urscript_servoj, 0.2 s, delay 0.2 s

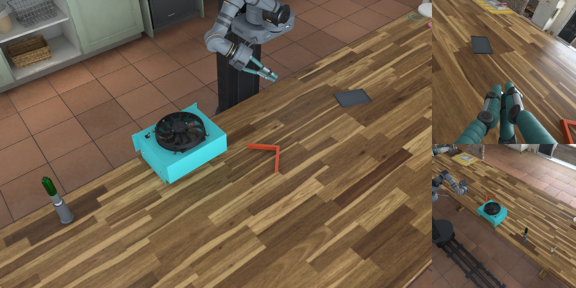R joints 13 70 42 96 15 104 -59, 459 -271 177, 67 54 -50, 65 -10 75, 9. Torso joints 669. Base. Camera 1420 -1269 1205, -57 40 -72, 61 79 -4
servoj([0.2273, 1.2267, 0.7357, 1.6797, 0.2558, 1.8152, -1.0309])
rq_move(237)
set_torso([0.669])
set_base([0.000, 0.000, 0.0000])

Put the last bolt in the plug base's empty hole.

servoj([0.5900, 0.9728, 0.9200, 1.4579, 0.0612, 2.2396, -1.6443])
rq_move(243)
